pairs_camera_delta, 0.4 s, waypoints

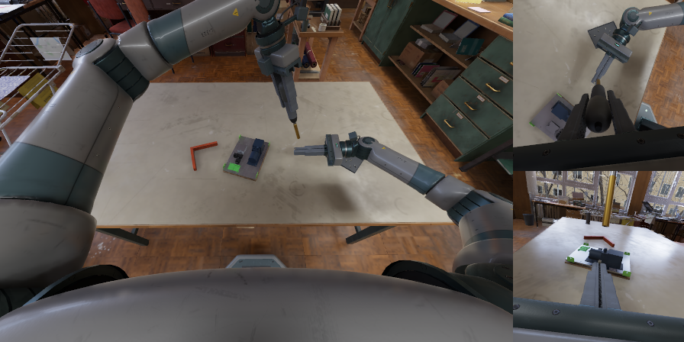R 169 -83 718, -97 2 23, 11 -83 54, 2. L 102 -208 537, 37 55 75, 50 56 -66, 34. Base. Head -1 56. Camera 652, 0 -55 -84

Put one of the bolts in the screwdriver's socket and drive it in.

R: position x=+5 y=+3 z=+4 rotation rx=-1.6 ry=+12.8 rz=-8.4 grip=-2 | L: position x=+41 y=+10 z=+7 rotation rx=+3.0 ry=-10.5 rz=+12.6 grip=-10 | base forward=+0 left=+0 turn_left=+0.0 | head pan=-0.1 tilt=+0.0
